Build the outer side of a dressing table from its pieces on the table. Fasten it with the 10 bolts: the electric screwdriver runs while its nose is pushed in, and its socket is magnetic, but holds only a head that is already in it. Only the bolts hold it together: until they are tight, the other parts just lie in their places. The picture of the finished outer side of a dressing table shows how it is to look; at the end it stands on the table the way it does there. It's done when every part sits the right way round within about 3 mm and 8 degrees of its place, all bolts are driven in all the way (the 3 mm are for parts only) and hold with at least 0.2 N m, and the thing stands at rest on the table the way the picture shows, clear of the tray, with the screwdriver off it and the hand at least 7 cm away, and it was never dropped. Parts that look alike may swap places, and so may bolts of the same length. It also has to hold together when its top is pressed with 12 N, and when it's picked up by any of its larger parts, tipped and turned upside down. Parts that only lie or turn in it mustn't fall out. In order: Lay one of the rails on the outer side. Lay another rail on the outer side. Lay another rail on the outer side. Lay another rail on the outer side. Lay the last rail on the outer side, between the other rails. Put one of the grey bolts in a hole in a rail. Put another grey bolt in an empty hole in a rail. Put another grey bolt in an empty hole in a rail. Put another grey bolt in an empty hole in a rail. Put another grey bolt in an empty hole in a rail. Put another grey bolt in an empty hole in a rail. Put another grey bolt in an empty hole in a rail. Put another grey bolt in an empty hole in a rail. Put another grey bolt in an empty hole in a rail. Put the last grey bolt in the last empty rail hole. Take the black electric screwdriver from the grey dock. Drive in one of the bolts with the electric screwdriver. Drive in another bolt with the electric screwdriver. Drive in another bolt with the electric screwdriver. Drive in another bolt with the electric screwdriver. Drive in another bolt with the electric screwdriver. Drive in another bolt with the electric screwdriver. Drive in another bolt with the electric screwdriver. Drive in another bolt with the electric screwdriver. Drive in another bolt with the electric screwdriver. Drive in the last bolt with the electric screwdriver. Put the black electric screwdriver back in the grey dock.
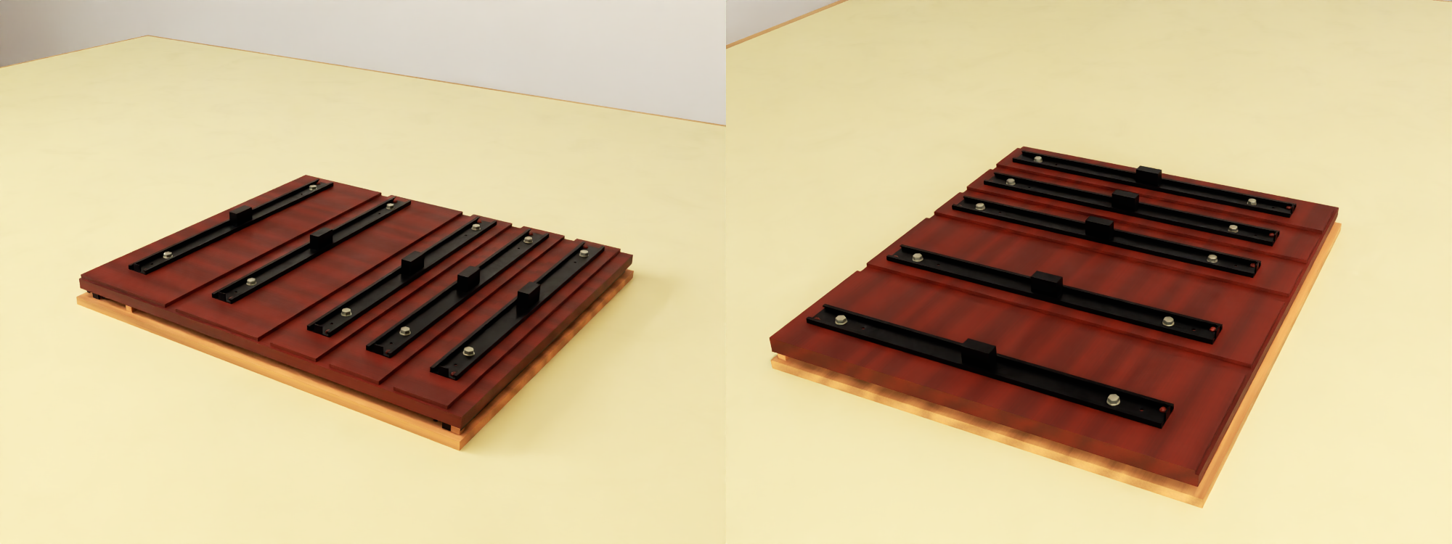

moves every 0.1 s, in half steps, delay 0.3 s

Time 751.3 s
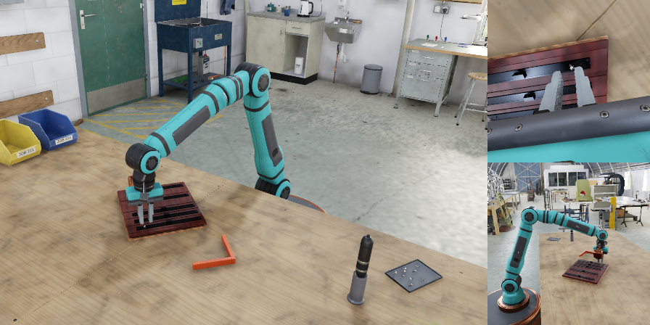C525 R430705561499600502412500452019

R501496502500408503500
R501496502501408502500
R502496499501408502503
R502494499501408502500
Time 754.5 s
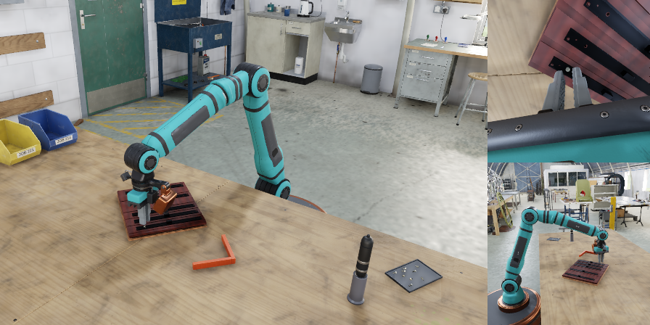C525 R429705560500600500539501592013

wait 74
R500500500500500500503
R494504502500504500500
R492510506500508500497
R491512508
R492512508
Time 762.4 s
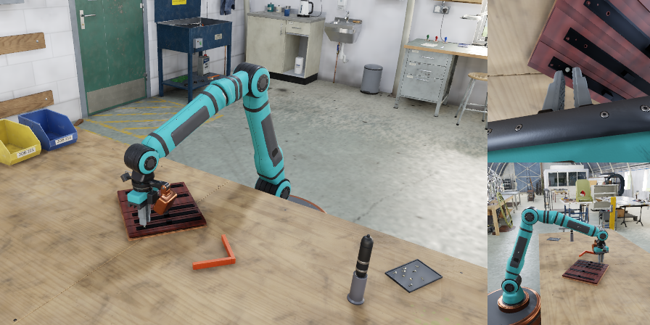C525 R429705560500600499539501592016

R495508504
R498506501
R500504500
R500502500500500500497
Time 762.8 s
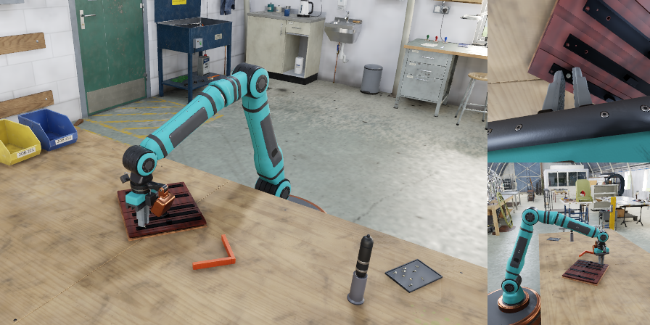C525 R427708561500600499542500591013

R500500500500500500508
R502498499500500500497
hold
hold
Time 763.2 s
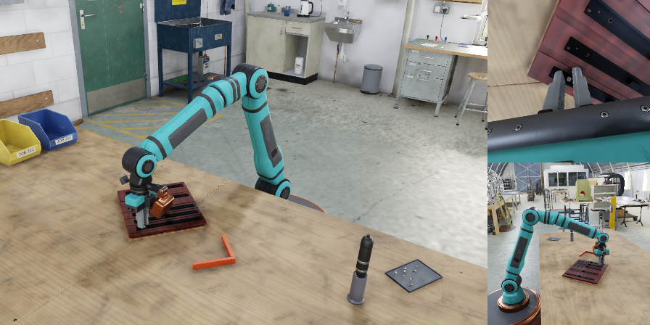C525 R427709561500600499542500591010

hold
hold
R503496501502500504500
R502496499503500507500
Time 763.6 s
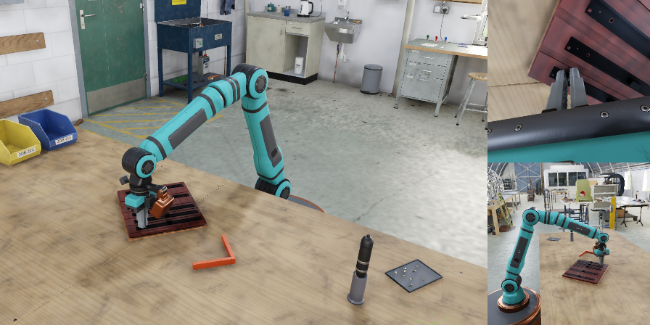C525 R427709561500600500542500591007

R502496499505500511500
R500496500508500516500
R501496502509500520500
R503498501512500525500
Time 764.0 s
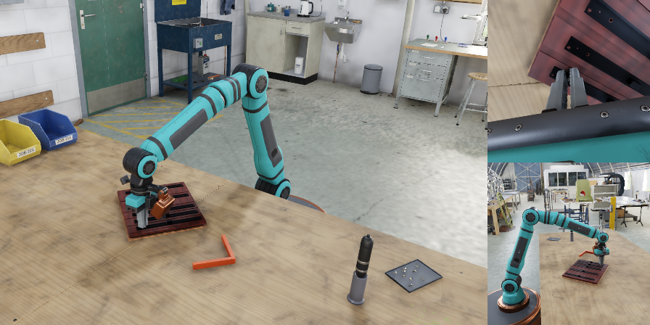C525 R427709561498600501542500591007

R503496501510500526500
R504494500511500528500
R503494501512500525500
R501494502511502524500
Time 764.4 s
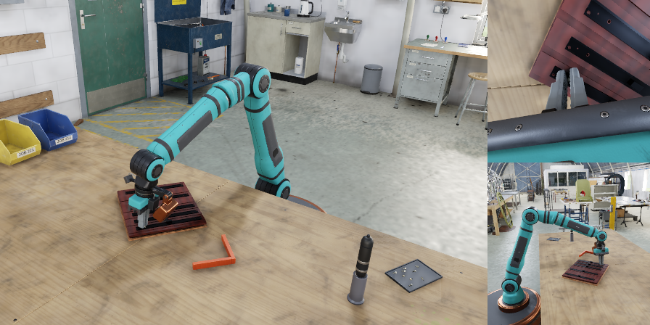C525 R427709561486599507542500591007

R500494500510502522500
R501492502509500520500
R501492502507500514500
R501492502505500511500
